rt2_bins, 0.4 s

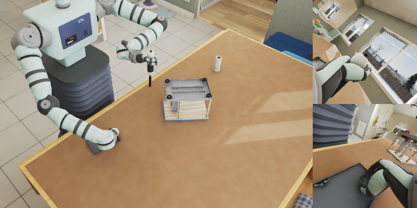R 445 -163 759, -38 -1 -93, -11 99 3, 0, tips 16 33 88, 16 45 90, 6 38 53. L 541 54 1143, 81 -57 10, -57 -82 -3, 0, tips 31 -55 86, 16 -29 60, 4 -28 60. Base. Camera 1162 -674 1892, -44 54 -72, 77 64 1

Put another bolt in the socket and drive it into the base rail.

0 128 128 132 124 128 94 255 128 128 128 129 127 127 128 128 128 125 128 101 92 132 125 255 128 128 128 128 128 128 129 128 127 128 128 128
